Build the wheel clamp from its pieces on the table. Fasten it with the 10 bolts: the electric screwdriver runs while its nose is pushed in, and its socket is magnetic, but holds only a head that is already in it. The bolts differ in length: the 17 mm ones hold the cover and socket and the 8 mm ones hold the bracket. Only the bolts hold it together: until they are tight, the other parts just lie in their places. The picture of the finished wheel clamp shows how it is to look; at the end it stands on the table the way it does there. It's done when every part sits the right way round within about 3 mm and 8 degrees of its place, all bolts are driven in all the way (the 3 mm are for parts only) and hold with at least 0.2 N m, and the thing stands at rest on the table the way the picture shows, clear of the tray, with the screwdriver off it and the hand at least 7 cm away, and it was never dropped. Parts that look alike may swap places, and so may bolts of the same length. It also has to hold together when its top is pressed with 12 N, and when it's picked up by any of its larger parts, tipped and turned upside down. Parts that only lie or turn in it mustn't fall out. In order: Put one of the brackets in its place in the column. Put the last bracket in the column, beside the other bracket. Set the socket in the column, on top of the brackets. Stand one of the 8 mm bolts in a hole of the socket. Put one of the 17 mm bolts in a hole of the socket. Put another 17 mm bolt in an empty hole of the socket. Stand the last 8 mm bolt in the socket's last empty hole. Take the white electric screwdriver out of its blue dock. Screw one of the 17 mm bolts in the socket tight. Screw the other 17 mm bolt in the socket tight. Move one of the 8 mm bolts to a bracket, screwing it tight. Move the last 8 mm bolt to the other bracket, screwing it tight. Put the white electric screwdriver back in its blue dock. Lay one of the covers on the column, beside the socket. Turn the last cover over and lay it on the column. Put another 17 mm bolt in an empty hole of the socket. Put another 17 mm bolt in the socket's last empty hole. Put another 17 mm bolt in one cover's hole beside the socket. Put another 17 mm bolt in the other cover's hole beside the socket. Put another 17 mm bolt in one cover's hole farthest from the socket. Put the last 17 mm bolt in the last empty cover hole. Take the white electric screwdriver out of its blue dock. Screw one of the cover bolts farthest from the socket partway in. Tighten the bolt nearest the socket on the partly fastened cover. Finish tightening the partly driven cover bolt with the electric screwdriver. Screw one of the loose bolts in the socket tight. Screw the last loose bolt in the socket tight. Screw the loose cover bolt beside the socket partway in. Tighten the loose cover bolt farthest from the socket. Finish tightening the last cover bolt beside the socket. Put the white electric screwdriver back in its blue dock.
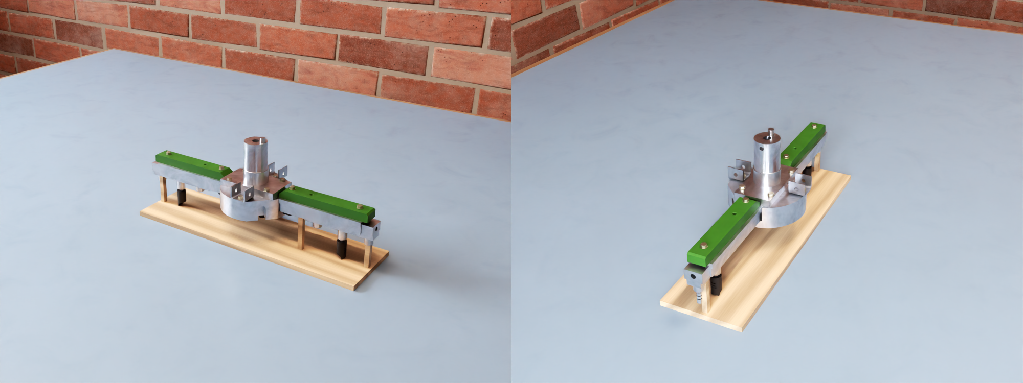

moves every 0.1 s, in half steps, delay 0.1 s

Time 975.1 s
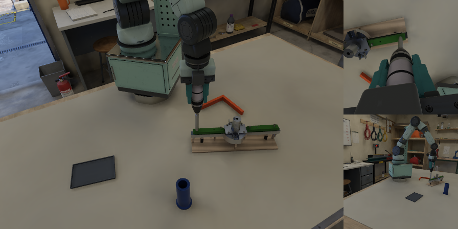C543 R517613389500600500400500500036e482493430

hold
hold
hold
hold
hold
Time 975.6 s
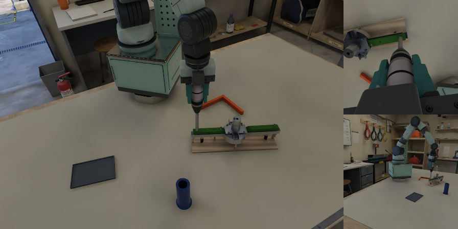C543 R517613389500600500400500500036e482493430

hold
hold
hold
hold
hold
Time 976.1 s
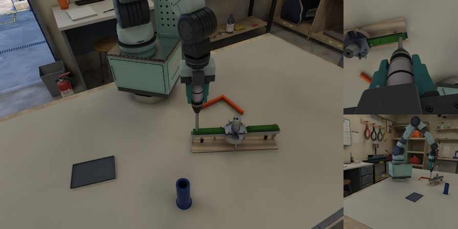C543 R517613389500600500400500500036e482493430

hold
hold
hold
hold
hold
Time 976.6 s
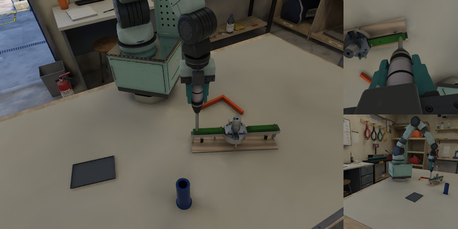C543 R517613389500600500400500500036e482493430

hold
hold
hold
hold
hold
hold
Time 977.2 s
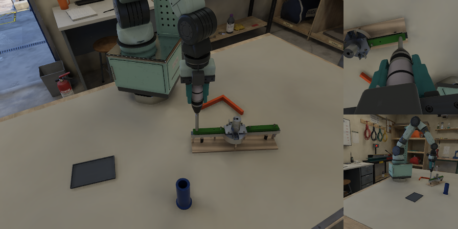C543 R517613389500600500400500500036e482493430

hold
hold
hold
hold
R500494500
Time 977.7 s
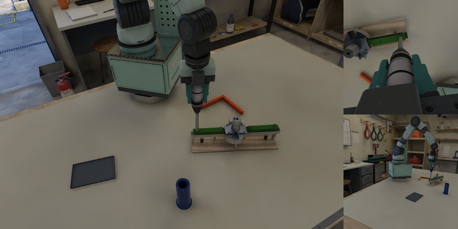C543 R517613389500600500400500500036e482493430

R500490500
R500484500
R500482500
R502482501
R504486501
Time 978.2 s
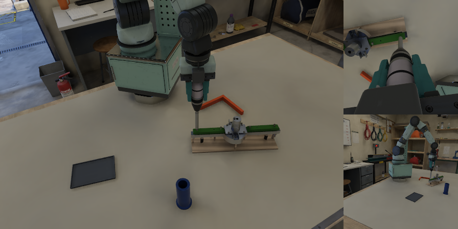C543 R517611389500600500400500500036e482492432

R513488499
R524488497
R538486497
R551486496
R558490496
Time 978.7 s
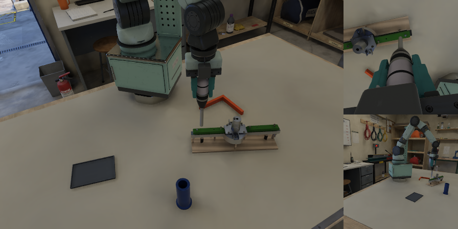C543 R522607389500600500400500500036e483492432

R560494497
R552496498
R540500498
R523500498
R512502501
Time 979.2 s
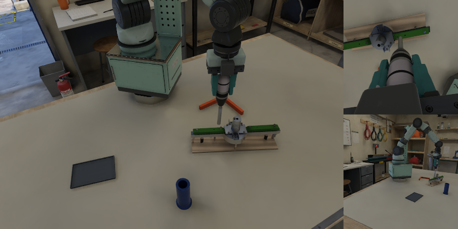C543 R536606388500600500400500500036e490495430

hold
hold
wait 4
R501498498
hold
R500498500
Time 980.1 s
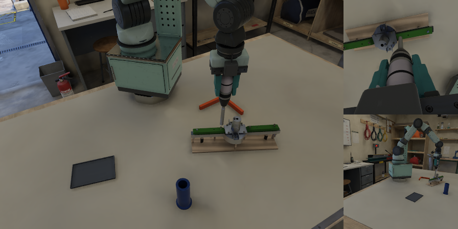C543 R538607388500600500400500500036e491496430

hold
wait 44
R501502503
R499506504
R500508507
R501506506
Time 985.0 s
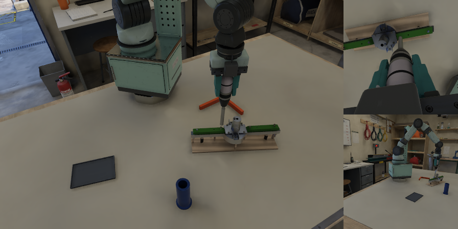C543 R538607389500600500400500500036e491496430

R499506504
R499508502
R502508501
R502504501
R502502501
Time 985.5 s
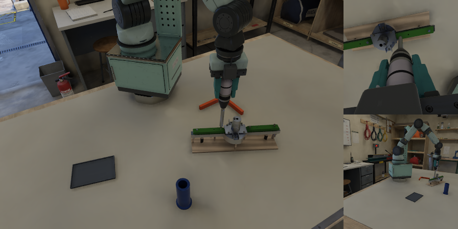C543 R538610389500600500400500500036e492497429

R500502500
R500502500
R500502500
hold
R500500500
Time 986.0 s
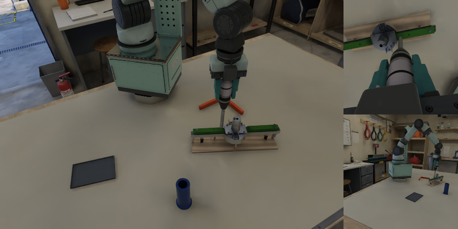C543 R538611390500600500400500500036e493497429

R500502500
hold
R500498500
hold
hold
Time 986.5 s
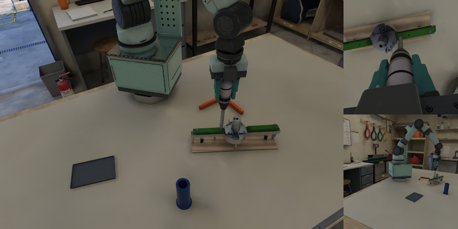C543 R538611390500600500400500500036e493497429

hold
hold
hold
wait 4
R501500498
hold
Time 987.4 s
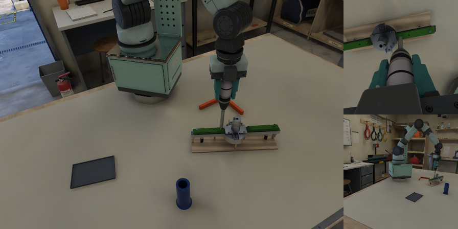C543 R538611389500600500400500500036e493497429

R500502500
R500502500
hold
hold
R500500500
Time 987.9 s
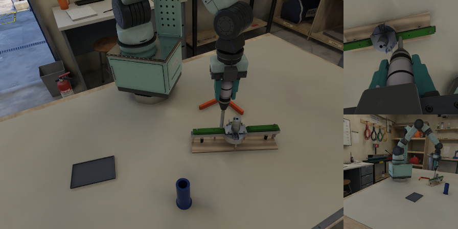C543 R538611389500600500400500500036e493497429

hold
hold
hold
hold
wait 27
R500504500
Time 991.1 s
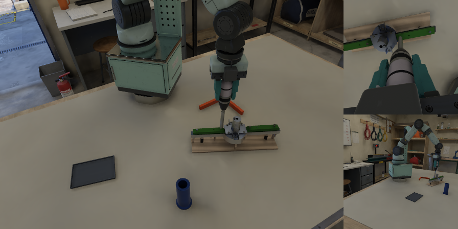C543 R538611389500600500400500500036e493497429

R500506500
hold
R500506500
hold
hold
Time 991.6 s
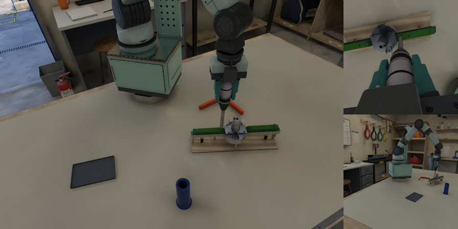C543 R538612389500600500400500500036e493498428

R500506500
hold
hold
R500506500
hold
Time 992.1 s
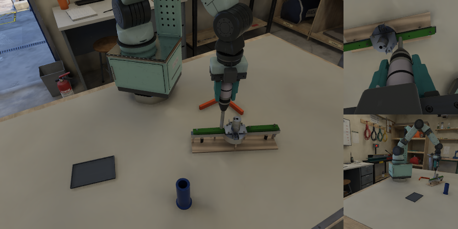C543 R538612389500600500400500500036e493498428

R500506500
hold
hold
R500506500
hold
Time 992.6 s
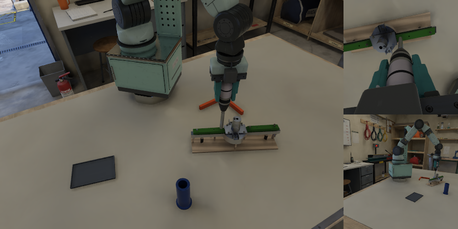C543 R538613389500600500400500500036e494498428

R500506500
hold
R500508500
hold
hold
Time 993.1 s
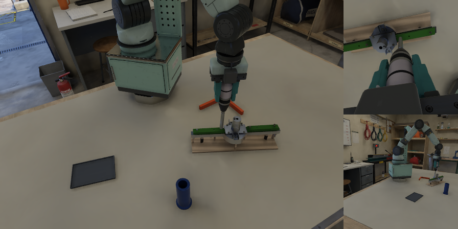C543 R538613389500600500400500500036e494498428

hold
hold
hold
Re513500509
hold
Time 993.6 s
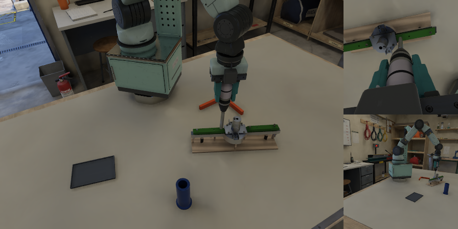C543 R538613389500600500400500500036e494498428

hold
hold
hold
hold
R500506500
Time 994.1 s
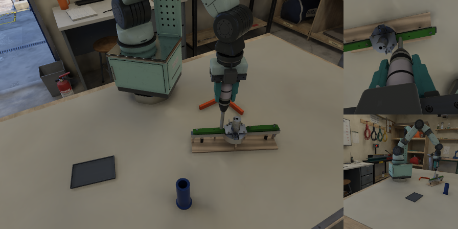C543 R538613389500600500400500500036e495498429

hold
hold
R500508500
hold
hold
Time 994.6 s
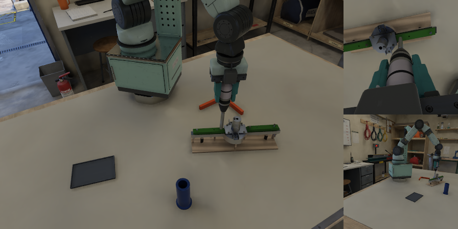C543 R538613389500600500400500500036e495498429

hold
hold
hold
hold
hold
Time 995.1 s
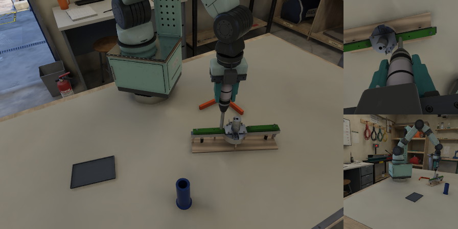C543 R538613389500600500400500500036e495498429

hold
hold
hold
hold
hold
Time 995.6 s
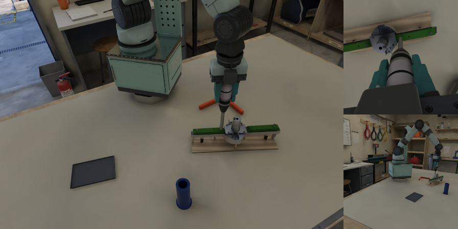C543 R538614389500600500400500500036e495498429

hold
hold
R500506500
hold
R500508500
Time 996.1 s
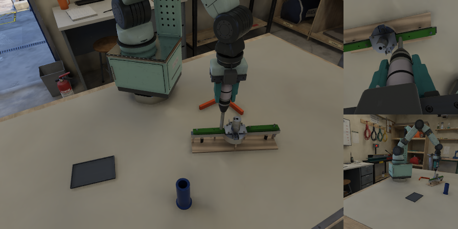C543 R538614389500600500400500500036e495498429

hold
hold
hold
hold
hold
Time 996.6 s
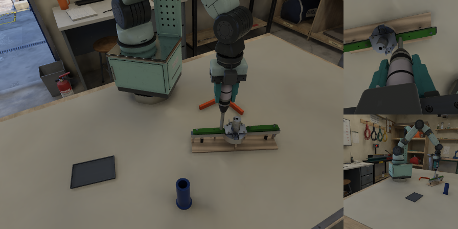C543 R538614389500600500400500500036e496498429

hold
R500508500
hold
hold
hold
